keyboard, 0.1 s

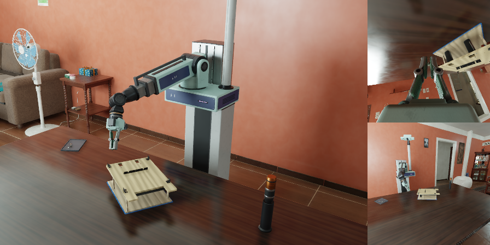R -317 686 1511, -1 82 -57, 95 -16 -26, 6. Base. Camera 792, 1 35 94, 100 -3 0

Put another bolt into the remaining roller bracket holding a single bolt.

> d12 r2 s14 i2 q6 j4 x6
